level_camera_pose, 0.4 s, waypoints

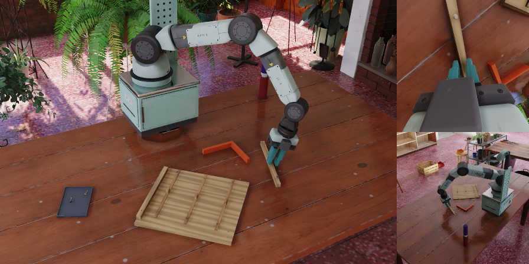R 290 1040 1447, -27 96 -3, -96 -27 -9, 19. Camera 1068, 1 54 84, 100 -2 0
R573760612473596497404473491019

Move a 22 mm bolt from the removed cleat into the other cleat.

R574757612489599498401489490023
